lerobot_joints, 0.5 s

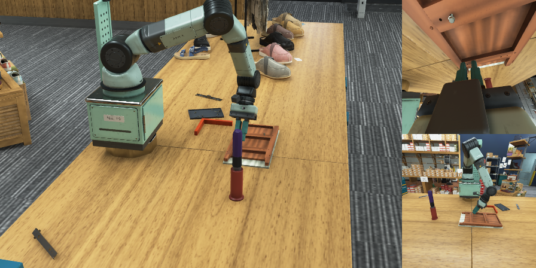R joints -2 63 30 104 -66 61 -6, 413 52 55, -5 -50 -86, 99 -11 1, 13. Camera 688 -1697 901, -21 88 -43, 97 23 -1
{"j1.pos": -2.2, "j2.pos": 63.0, "j3.pos": 29.5, "j4.pos": 103.9, "j5.pos": -66.5, "j6.pos": 60.5, "j7.pos": -6.0, "grip.pos": 14}

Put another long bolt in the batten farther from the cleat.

{"j1.pos": 0.8, "j2.pos": 61.2, "j3.pos": 33.8, "j4.pos": 105.9, "j5.pos": -53.6, "j6.pos": 48.3, "j7.pos": 18.7, "grip.pos": 13}
